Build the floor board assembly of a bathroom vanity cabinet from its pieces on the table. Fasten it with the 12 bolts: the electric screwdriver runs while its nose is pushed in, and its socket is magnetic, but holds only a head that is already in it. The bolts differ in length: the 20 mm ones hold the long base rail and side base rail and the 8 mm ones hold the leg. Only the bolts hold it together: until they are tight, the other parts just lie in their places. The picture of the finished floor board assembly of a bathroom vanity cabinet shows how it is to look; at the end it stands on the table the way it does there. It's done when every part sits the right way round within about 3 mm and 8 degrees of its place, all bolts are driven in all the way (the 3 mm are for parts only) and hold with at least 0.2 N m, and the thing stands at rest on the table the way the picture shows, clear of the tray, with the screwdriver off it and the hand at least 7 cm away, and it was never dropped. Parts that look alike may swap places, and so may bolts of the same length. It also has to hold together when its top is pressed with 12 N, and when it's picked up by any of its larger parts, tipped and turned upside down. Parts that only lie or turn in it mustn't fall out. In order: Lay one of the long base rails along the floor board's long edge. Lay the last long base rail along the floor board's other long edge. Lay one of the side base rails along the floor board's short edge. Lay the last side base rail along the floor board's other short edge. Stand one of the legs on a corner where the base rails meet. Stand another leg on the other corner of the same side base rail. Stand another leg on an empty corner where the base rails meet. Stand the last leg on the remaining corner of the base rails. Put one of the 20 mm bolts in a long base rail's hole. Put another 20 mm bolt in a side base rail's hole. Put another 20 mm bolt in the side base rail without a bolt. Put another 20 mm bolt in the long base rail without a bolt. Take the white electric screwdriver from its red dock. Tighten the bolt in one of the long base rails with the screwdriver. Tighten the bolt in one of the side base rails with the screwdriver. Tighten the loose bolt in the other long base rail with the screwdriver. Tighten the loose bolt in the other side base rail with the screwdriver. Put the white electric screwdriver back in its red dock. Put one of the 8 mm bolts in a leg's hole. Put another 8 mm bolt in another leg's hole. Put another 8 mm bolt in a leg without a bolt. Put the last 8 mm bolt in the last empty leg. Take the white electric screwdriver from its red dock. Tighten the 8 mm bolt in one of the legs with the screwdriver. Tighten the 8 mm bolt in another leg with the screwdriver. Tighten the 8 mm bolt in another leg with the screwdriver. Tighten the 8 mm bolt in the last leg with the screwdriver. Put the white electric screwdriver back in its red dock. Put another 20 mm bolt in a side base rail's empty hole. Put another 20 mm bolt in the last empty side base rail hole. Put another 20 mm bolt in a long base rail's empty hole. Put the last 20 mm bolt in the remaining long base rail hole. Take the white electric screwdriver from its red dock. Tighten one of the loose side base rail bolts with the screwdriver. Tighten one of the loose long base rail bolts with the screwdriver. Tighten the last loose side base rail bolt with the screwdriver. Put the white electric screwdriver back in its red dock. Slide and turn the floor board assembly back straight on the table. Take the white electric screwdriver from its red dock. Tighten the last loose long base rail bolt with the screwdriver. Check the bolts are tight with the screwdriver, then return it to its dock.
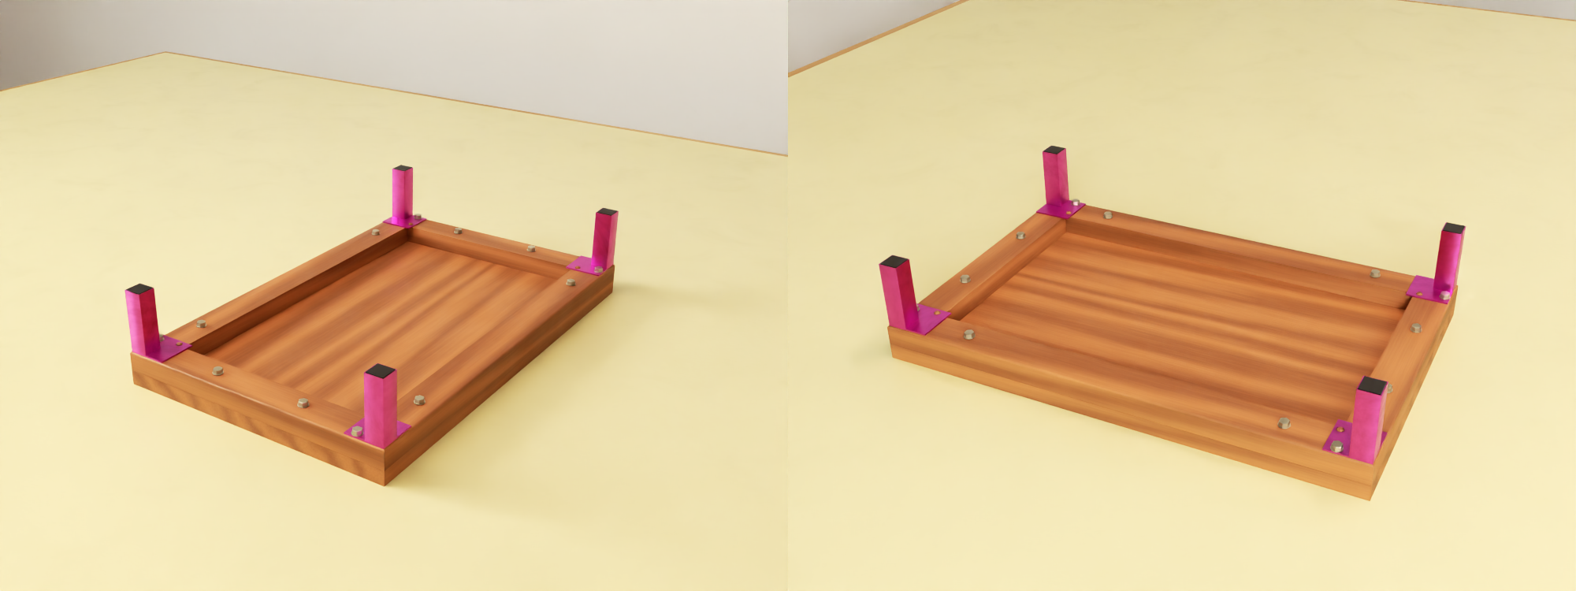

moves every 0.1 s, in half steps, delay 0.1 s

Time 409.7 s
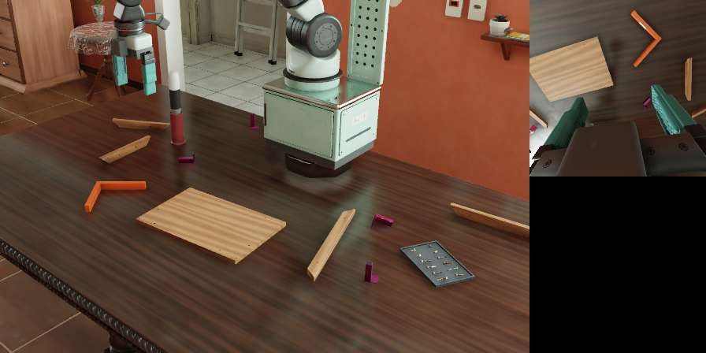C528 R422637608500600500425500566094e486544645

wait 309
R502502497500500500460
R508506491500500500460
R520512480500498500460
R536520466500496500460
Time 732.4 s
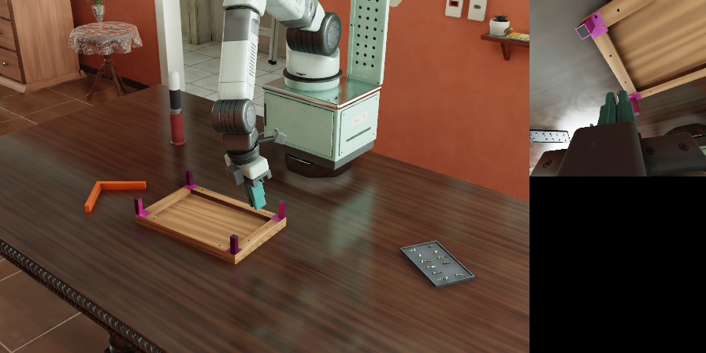C528 R492689560522596516437501578006e493570603

R413500556516488482500
R419504562516488482500
R426508566518488483500
R436514575518488483500
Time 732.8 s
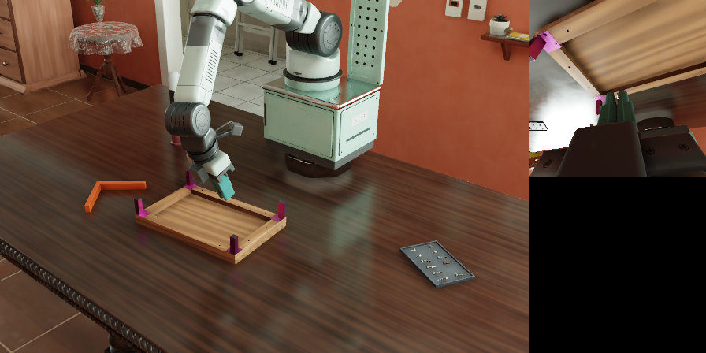C528 R475689572532590529431502572006e479577608

R444520585518488483500
R452524588518486483500
R453524591520486484500
R455526588520488484500
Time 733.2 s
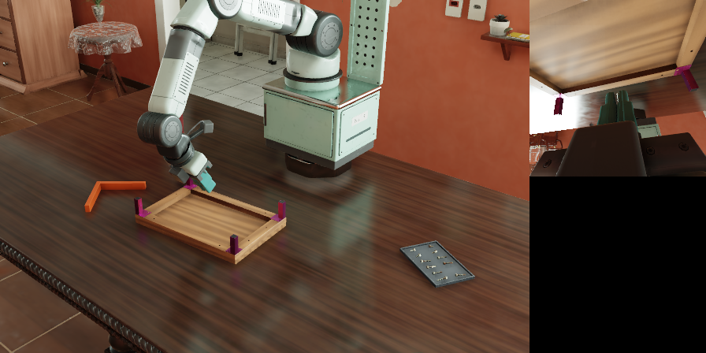C528 R463693590539581544424502565006e470584611

R459528581519488486500
R462532569517490489500
R472530551513492492500
R482530531
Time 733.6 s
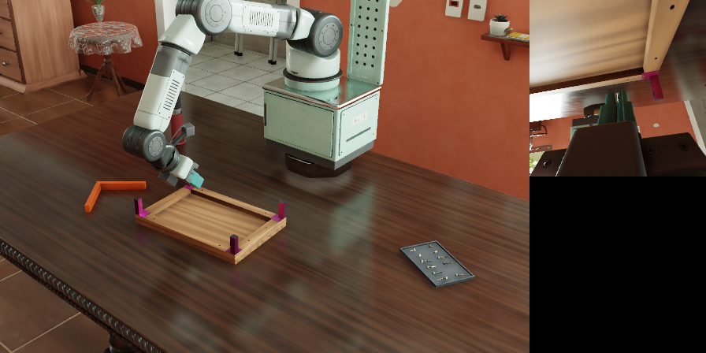C528 R455699605543571556420501560006e464594614

R492528516504498498500
R498520506
R499512502500498500500
R498506499
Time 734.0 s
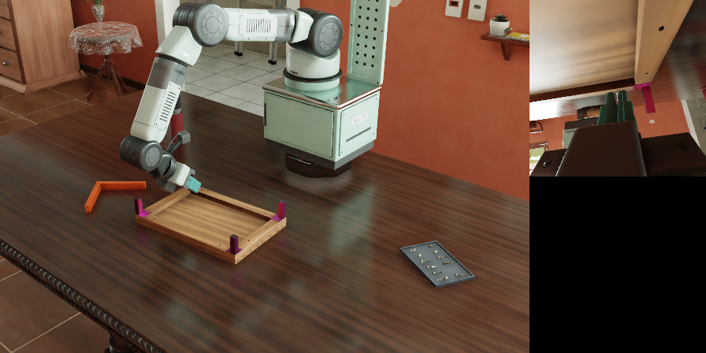C528 R454704609543569558419501559006e461600614

hold
hold
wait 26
R502500501
R503502502
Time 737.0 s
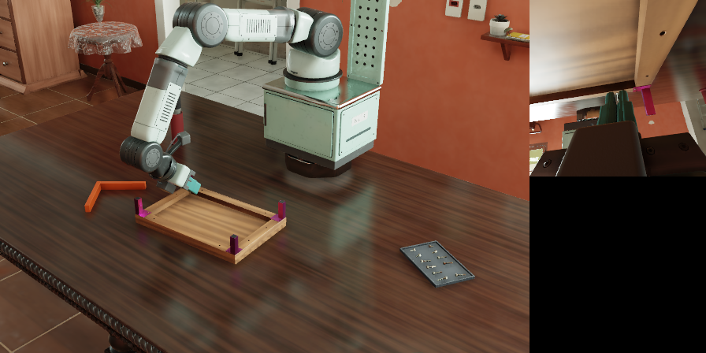C528 R454704609543569558419501558006e462600613

R504502505499500502500
R504502505
R504502505
R506502506
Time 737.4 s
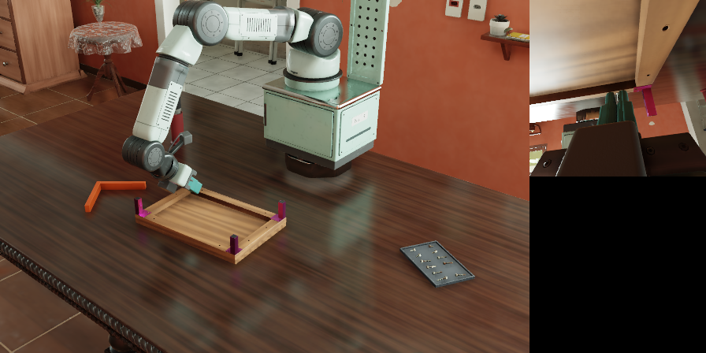C528 R454705610542570558419501558006e462599614

R505502508
R505502508499500502500
R505502508
R504500505
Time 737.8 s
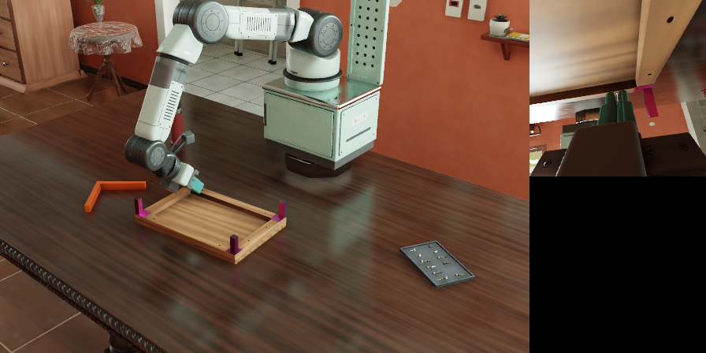C528 R455705611542570558419501558006e462598614

R504502505
R504502505
R505502508499500502500
R503502507
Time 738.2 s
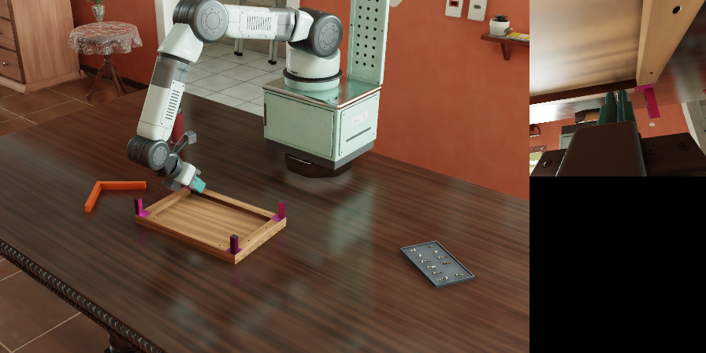C528 R456705612542570558419501558006e462598614

hold
R502500501
R502500501
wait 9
R500502500
hold
hold
hold
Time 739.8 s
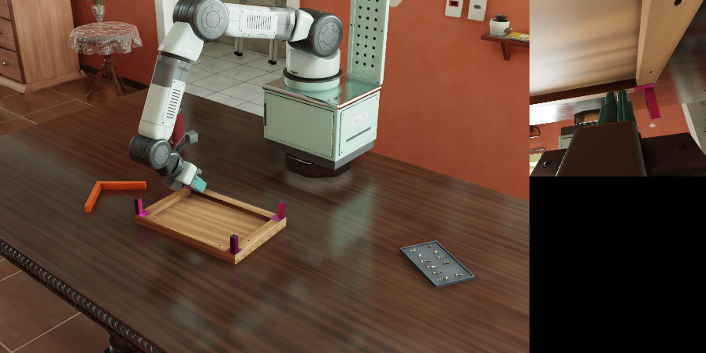C528 R457706613541571557419500558006e462597614

hold
R501502503
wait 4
R502504501
hold
R500500500
hold
hold
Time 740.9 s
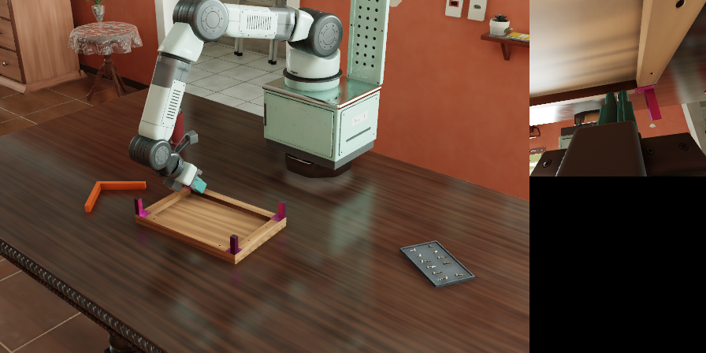C528 R457706613541571557419500558006e462597614

hold
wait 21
R500498500
R500496500
R500496500498500499500
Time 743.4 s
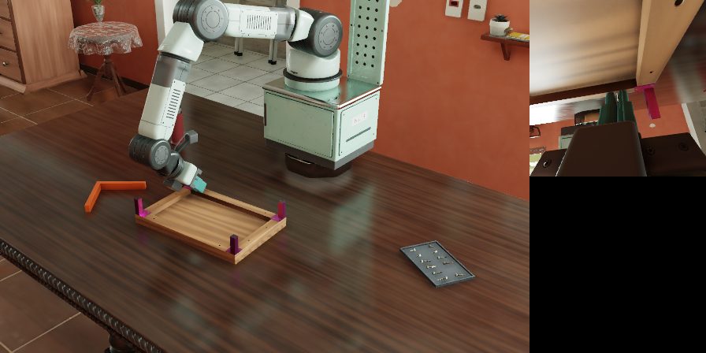C528 R457706613541571557419500558006e462597614

R500500500497500498500
hold
hold
hold
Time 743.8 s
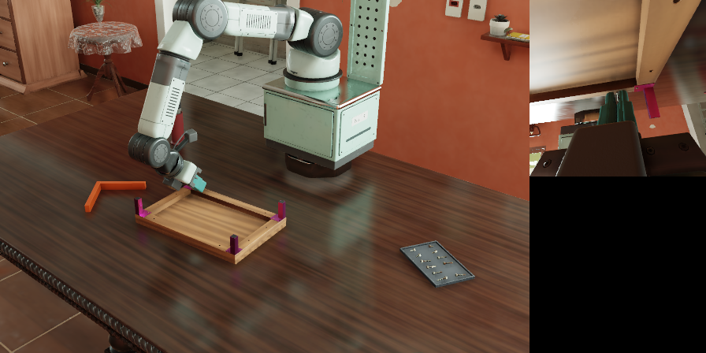C528 R457705613542571556419502558006e461596615

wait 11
R500502500
hold
R500502500
hold
R500502500
hold
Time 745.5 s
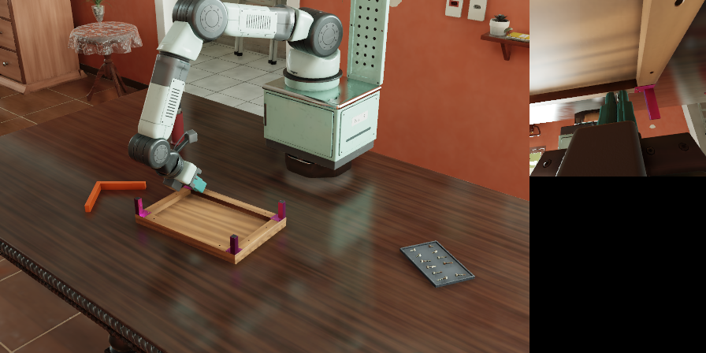C528 R457706613542571556419502558006e461597615

R500502500
R500502500
R500502500
R500502500
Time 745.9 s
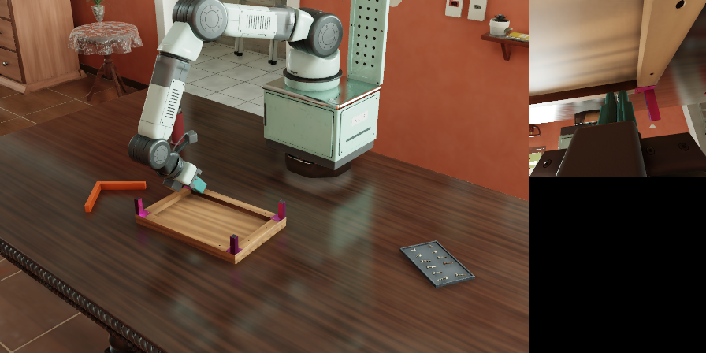C528 R457706613542571556419502558006e461597615

R500502500
hold
hold
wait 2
Re513498484
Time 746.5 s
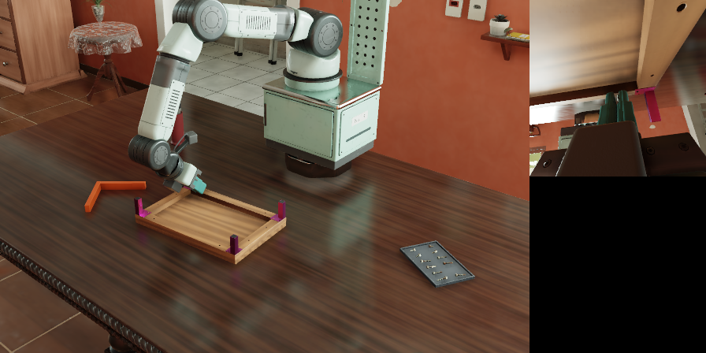C528 R457706613542571556419502558006e461597615

hold
hold
hold
hold
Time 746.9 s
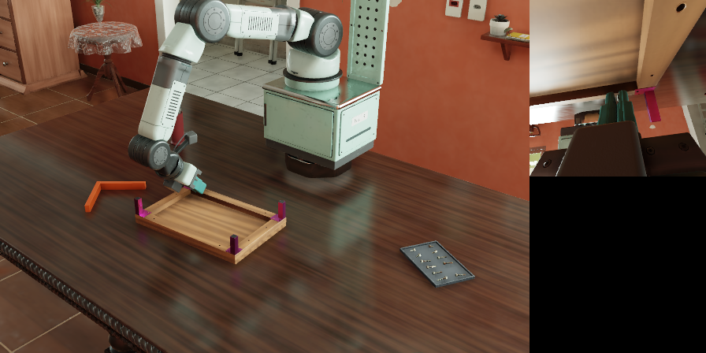C528 R457706613542571556419502558006e463597613

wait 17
R500498500
R500496500
R500496500503500499500
R502498501506500499500
R502500501506500499500
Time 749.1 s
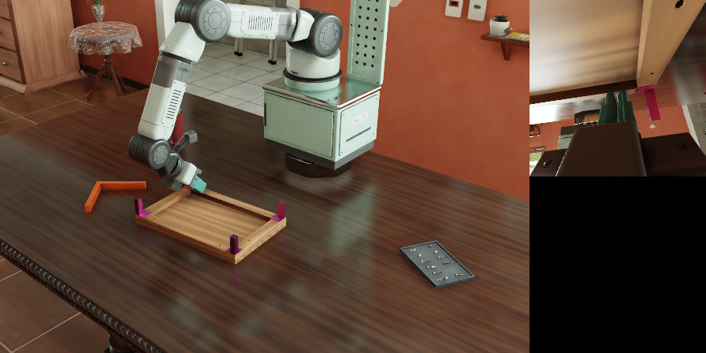C528 R457706613542571557419502558006e463597613

hold
R500500500
hold
hold
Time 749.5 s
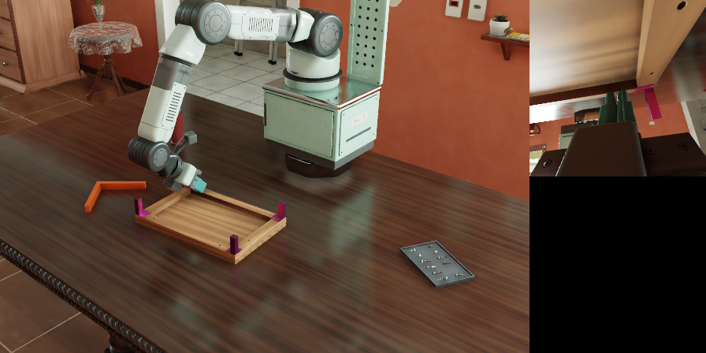C528 R457706613542569559419501558006e463598612

hold
hold
hold
hold
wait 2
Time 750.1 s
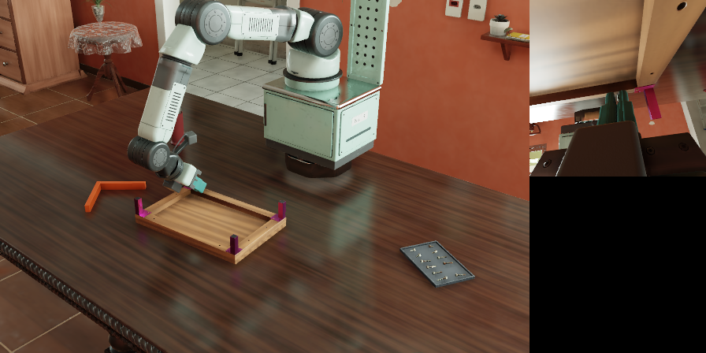C528 R457706613542569558419501558006e463598612

R502500501503500499500
R502500501504500501500
R502500501506500502500
hold
hold
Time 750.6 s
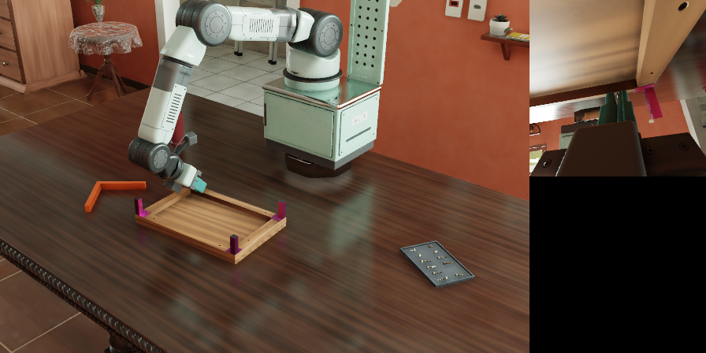C528 R457706613542568560419499558006e464599611

hold
hold
hold
hold
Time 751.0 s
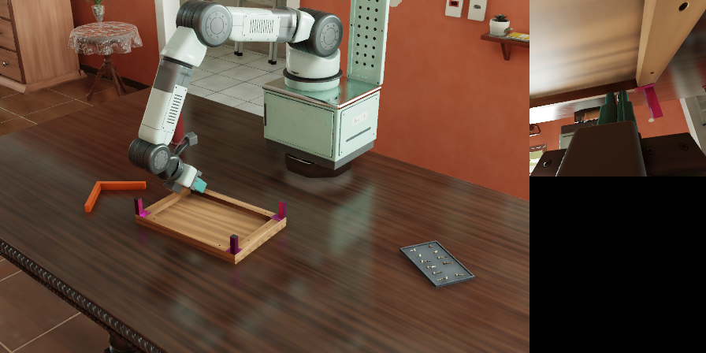C528 R457706613542568561419498558006e464599611

hold
hold
hold
hold
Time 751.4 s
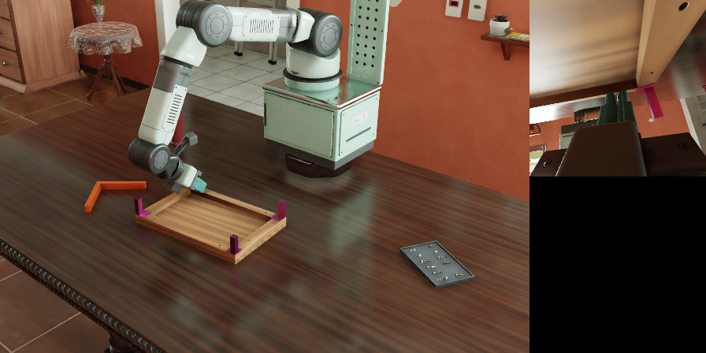C528 R457706613542568561419498558006e464599611

hold
R502502501
hold
hold
hold
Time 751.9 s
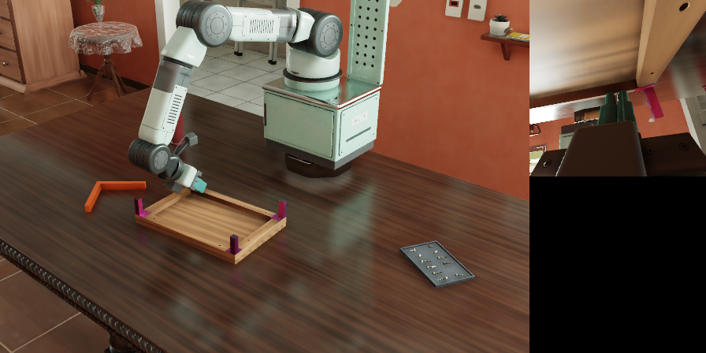C528 R457706613542568561419498558006e464599611

hold
R500502500
hold
hold
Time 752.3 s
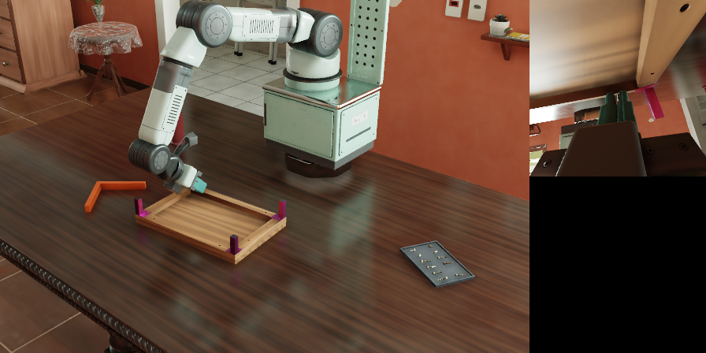C528 R457706613542568561419498558006e464599611

hold
hold
R502502501
hold
hold
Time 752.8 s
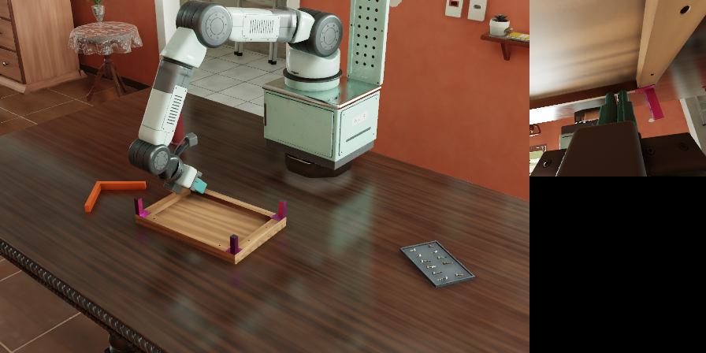C528 R457706613542568561419498558006e464599611

R502502501
hold
hold
hold
Re512500486
